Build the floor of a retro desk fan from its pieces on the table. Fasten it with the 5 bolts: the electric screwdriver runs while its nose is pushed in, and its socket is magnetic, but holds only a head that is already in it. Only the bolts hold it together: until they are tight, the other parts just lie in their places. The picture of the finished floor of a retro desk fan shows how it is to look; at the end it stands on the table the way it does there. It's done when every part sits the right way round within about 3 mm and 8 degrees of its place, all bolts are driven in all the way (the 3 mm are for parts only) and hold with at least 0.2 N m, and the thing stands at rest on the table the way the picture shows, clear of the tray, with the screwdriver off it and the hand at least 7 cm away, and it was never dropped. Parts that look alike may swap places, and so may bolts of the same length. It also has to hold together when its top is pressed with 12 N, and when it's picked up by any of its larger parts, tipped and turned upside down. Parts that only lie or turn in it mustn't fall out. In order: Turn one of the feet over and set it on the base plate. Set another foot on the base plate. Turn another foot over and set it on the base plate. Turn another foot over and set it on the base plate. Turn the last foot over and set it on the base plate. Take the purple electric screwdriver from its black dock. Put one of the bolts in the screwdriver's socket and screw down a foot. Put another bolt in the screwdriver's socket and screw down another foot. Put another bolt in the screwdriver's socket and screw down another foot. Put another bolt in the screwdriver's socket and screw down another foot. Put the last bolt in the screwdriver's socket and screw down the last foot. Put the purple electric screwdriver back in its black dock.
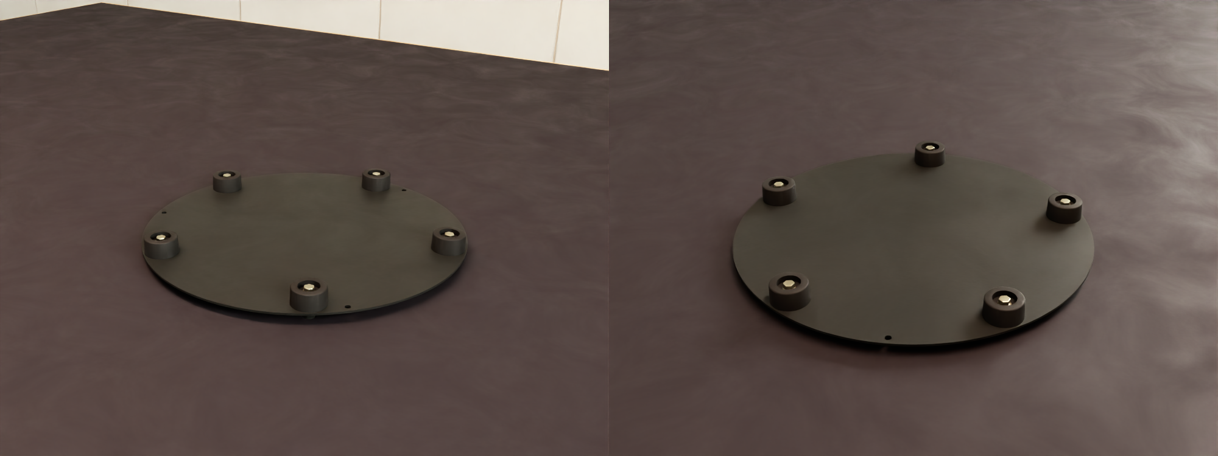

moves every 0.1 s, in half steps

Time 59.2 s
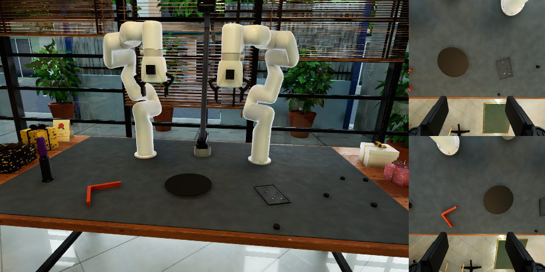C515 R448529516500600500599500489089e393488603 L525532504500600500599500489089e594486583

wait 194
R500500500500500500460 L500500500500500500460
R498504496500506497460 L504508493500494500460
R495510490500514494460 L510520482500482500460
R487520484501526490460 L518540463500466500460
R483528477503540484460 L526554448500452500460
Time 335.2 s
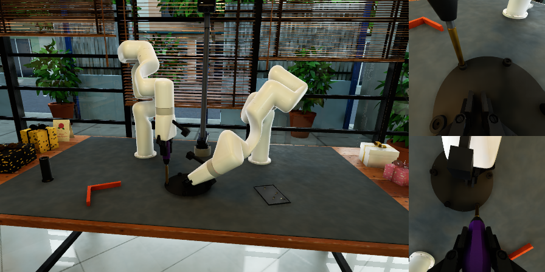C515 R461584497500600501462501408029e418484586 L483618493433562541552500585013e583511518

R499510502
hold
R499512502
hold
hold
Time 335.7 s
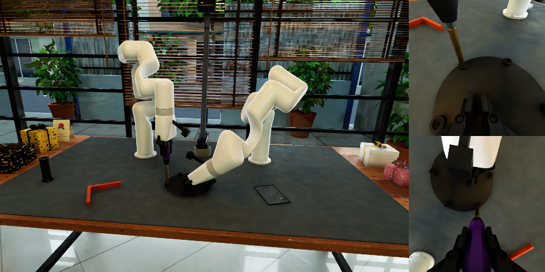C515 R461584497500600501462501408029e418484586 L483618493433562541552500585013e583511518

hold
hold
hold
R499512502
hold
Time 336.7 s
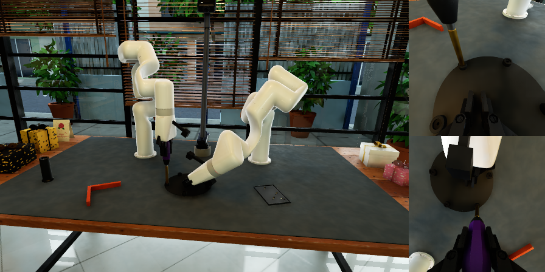C515 R461584497500600501462501408029e418484586 L483618493433562541552500585013e583511518

hold
hold
hold
hold
R499510502
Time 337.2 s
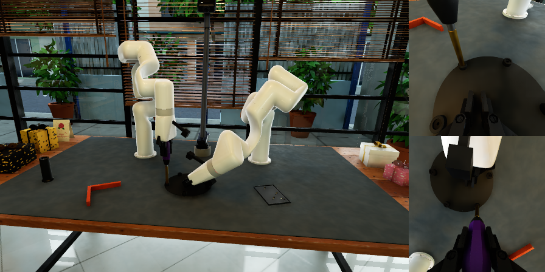C515 R461584497500600501462501408029e418484586 L483618493433562541552500585013e583511518

hold
R499512502
hold
hold
hold
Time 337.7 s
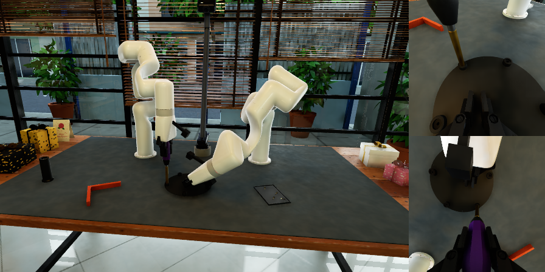C515 R461585497500600501462501408029e418484586 L483618493433562541552500585013e583511518

hold
hold
R499512502
hold
hold
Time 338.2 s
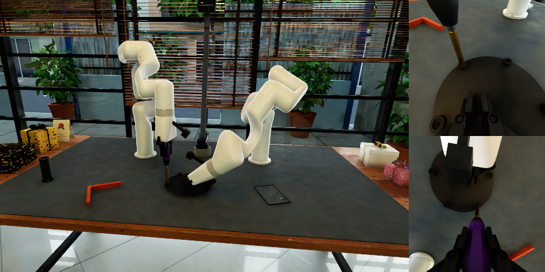C515 R461585497500600501462501408029e418484585 L483618493433562541552500585013e583511518

hold
hold
hold
hold
hold
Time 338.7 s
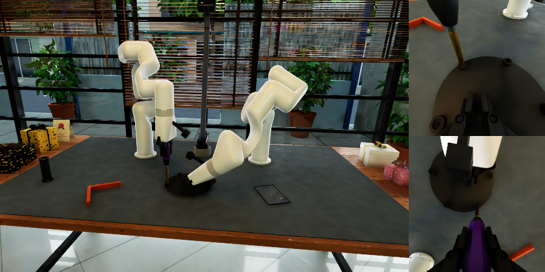C515 R461585497500600501462501408029e418484585 L483618493433562541552500585013e583511518

R499512502
hold
hold
hold
hold
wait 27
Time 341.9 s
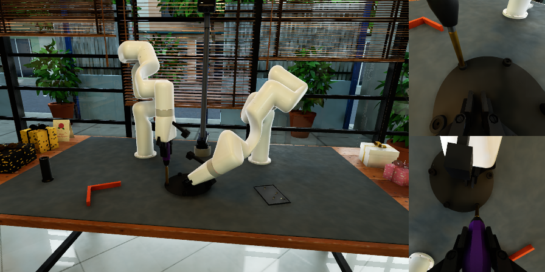C515 R461585496500600501462501408029e418484585 L483618493433562541552500585013e583511518

hold
hold
hold
hold
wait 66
R499510502
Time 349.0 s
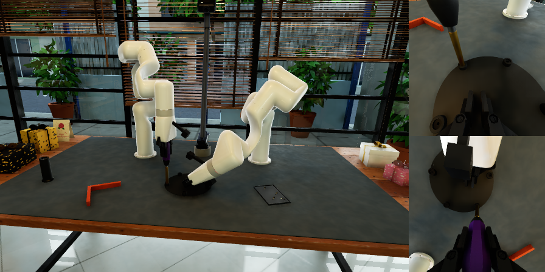C515 R461585496500600501462501408029e418484585 L483618493433562541552500585013e583511518

R500498503
R500480503
R502458507500494500500
R505432510501488498500
R511432512500478500500
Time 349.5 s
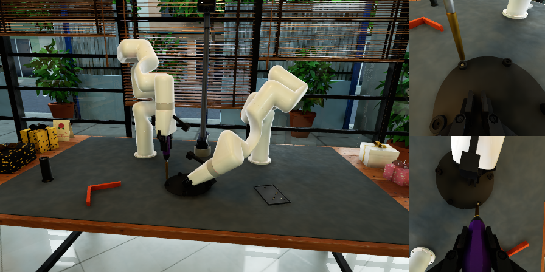C515 R462577498501600500466500406029e415484589 L483618493433561541552500585013e583511518

R512450523502470501500
R513460527502464501500 L504498498
R513458525500464500500 L510482495498498499497
R513462527500464500500 L526458491498498493500
R513462527500464500500 L546442489496498486500
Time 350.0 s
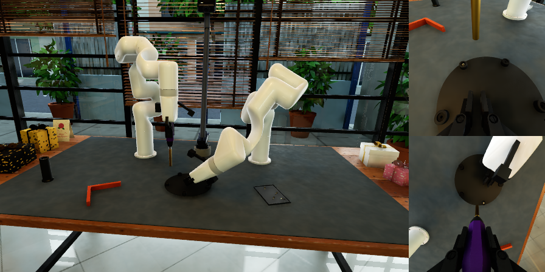C515 R465565505500600500497500400029e411484595 L486614492434563540551499586011e584507521

R514460530501464498500 L571442482494496476500
R514458530501464498500 L585452483493494471500
R514462530500464500500 L593462480492494467500
R512462529500464500500 L598472478492492464500
R512464529502464501500 L598482478492492464500
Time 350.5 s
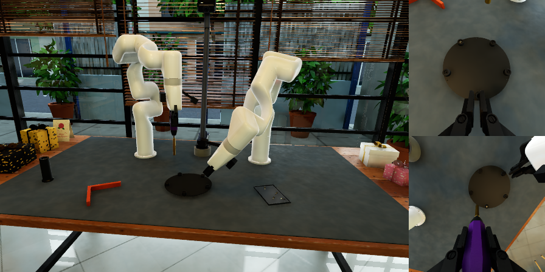C515 R468555513500600500531500405029e406485599 L508602487451581531544493589009e582491543

R513462527502464501500 L599490477492492464500
R512466526500468500500 L600496478492492464500
R510468522500470500500 L602498476489492464500
R507478516500478500500 L600500478490490465500
R505486512503486500500 L600498478489490464500
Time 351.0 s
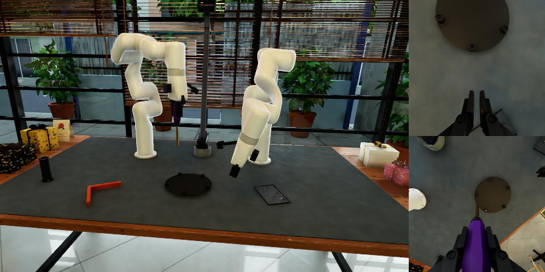C515 R471547519499600500556501417029e403486601 L532601482474594521535489593009e579487554

R503490508501490498500 L605500476486490464500
R502492504500494500500 L603506478486490464500
L605510476486488464500
R502498501 L603512475485490466500
L603520478485490466500
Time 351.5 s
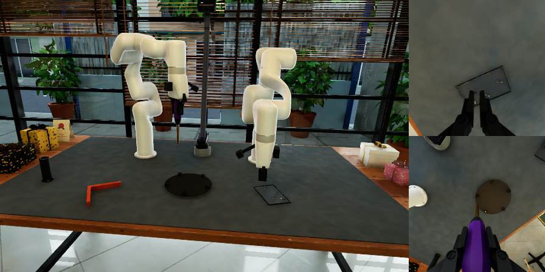C515 R471546521500600501561501421029e403486601 L562602475507600506520492598009e579486559

L600526478483490467500
L586534479485492471500
L570538483488494477500
L542540491492496485500
L518534497495498493500
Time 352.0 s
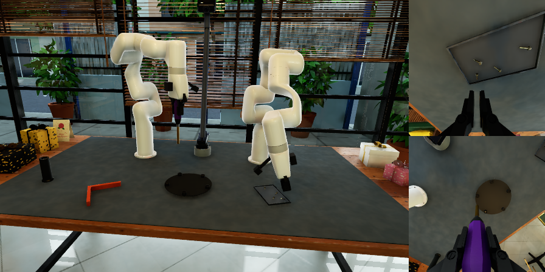C515 R472546521500600501561501421029e403486601 L583611470529596497512500599009e583487552

L501526498
L500516500
L498508499
hold
hold
